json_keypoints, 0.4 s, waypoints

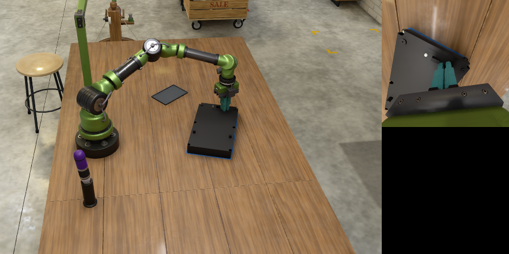R 541 133 815, 0 0 -100, 94 35 0, 6. Camera 143 -1389 1902, 13 78 -61, 99 -14 3
{"arm": {"points": [540.6, 132.7, 934.7, 528.9, 128.1, 814.7, 553.3, 137.2, 814.8]}}

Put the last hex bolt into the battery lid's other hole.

{"arm": {"points": [540.6, 132.7, 934.7, 521.9, 125.5, 814.6, 560.4, 139.8, 814.8]}}
